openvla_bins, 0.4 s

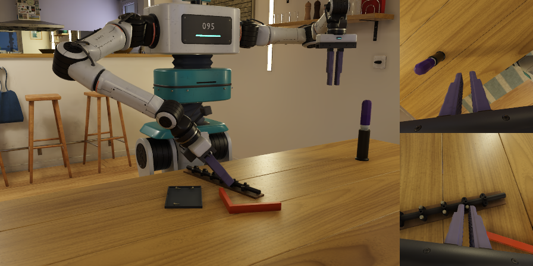R 79 134 1065, 61 71 36, 32 20 -93, 10. L 480 -184 1335, 0 98 20, -100 1 -2, 15. Base. Camera 379, 0 -98 -20

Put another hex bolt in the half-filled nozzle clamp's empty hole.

102 104 103 104 135 123 26 128 128 128 128 128 128 30 128 128 128
